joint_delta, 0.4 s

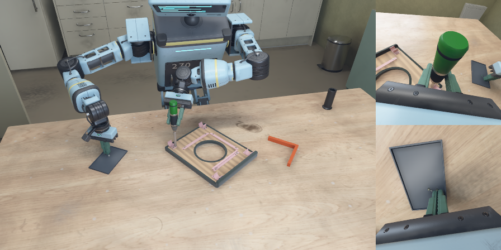R joints 92 73 -72 102 80 -82 -125, 469 -441 15, 1 0 -100, -44 -90 0, 2. L joints 120 0 -98 105 -149 77 -90, 516 -151 161, 75 -35 -56, -43 -90 0, 31. Torso joints 353. Base. Camera 1480 -264 876, -79 14 -60, 18 98 -1

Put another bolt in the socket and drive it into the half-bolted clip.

R517503515508513470509499 L497500498498496497502469 B500500500
